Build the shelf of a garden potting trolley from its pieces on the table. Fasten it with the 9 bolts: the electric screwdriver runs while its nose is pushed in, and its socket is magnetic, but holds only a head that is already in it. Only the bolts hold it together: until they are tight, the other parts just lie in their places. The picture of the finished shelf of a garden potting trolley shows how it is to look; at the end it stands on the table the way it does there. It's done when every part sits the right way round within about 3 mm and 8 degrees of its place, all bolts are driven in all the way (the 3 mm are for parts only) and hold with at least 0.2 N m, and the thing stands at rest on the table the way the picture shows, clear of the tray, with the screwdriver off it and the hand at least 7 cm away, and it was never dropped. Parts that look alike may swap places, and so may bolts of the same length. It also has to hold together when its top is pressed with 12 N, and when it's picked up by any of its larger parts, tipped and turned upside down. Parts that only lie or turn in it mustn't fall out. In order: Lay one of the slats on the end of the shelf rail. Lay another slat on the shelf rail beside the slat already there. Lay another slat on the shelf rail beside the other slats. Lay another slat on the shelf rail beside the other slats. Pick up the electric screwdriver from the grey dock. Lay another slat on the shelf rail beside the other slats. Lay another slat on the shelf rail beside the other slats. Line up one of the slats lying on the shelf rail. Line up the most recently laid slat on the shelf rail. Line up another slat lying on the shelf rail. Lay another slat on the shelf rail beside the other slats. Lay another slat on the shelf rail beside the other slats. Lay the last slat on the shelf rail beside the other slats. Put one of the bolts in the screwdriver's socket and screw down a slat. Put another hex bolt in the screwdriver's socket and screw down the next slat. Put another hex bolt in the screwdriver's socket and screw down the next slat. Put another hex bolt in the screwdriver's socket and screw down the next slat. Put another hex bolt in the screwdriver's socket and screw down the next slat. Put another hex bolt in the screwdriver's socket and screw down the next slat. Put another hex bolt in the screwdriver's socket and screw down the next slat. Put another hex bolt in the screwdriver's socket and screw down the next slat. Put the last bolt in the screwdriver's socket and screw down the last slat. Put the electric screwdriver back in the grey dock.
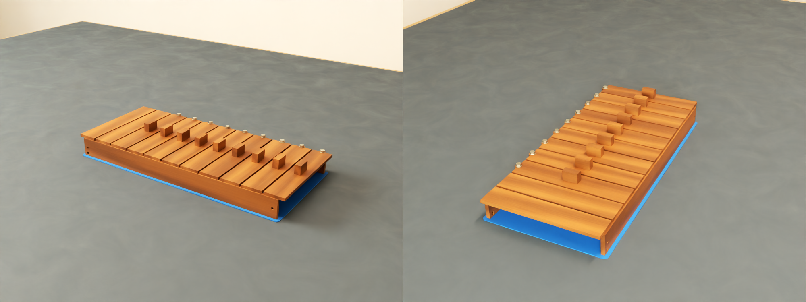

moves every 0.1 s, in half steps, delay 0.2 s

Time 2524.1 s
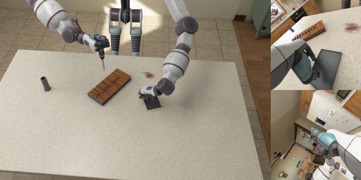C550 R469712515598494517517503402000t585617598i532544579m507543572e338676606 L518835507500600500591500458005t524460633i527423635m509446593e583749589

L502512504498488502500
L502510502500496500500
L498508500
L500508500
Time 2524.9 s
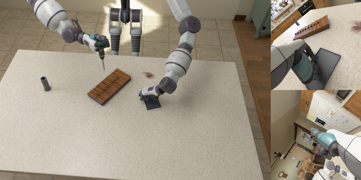C550 R470712515598494517517503402000t585617598i532544579m507543572e338676606 L520839509500600500596500473005t524460633i527423635m509446593e587752594

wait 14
L500502500
hold
hold
hold
hold
hold
hold
L500502500i499500501
hold
hold
L500502500
hold
hold
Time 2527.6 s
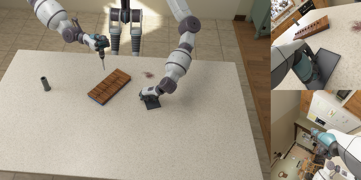C550 R470712515598494517517503402000t585617598i532544579m507543572e338676606 L520839509499600500596501473005t524461633i526424635m509446593e587752594

hold
Li499499500
hold
hold
Li499499501
hold
hold
hold
L500504500
Li499498500
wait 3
Li499499501
hold
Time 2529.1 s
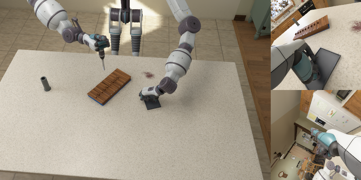C550 R470712515598494517517503402000t585617598i532544579m507543572e338676606 L520839509499600500596501473006t524461633i526423635m509446593e587752594

hold
hold
Li499499501
Li499499502
hold
hold
Li499498501
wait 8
Lt500499500i500500501
Lt500495500i500505500
hold
Lt500496500i501505500
Lt500497500i500505500
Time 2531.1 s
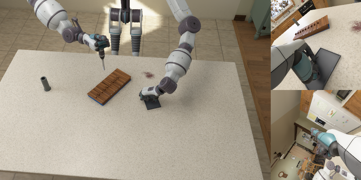C550 R470712515598494517517503402000t585617598i532544579m507543572e338676606 L520839509499600500596501473004t524459633i526425636m509446593e587752594

Lt500497500
Lt500497500i500505500
Lt500496500i500504500
Lt500496500
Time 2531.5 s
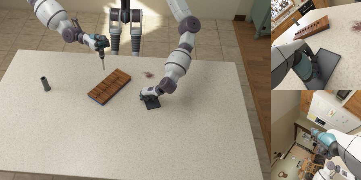C550 R469712515598494517517503402000t585617598i532544579m507543572e338676606 L520839509499600500596501473000t524454633i527431635m509446593e587752594

Lt500496500
Lt500499499i500502499m500500499
Lm500500496
hold
